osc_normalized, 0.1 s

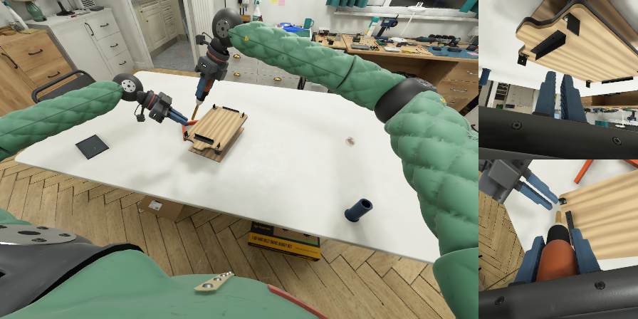R 668 289 291, -16 45 -88, 94 -20 -27, 34. L 638 377 173, 24 -67 -70, 96 29 5, 9. Camera 138 24 605, 63 15 -76, 24 -97 0

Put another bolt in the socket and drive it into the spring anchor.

[-0.033, 0.045, -0.007, -0.134, -0.055, 0.001, 1.00, -0.019, 0.081, -0.015, 0.069, -0.099, -0.127, 0.83]
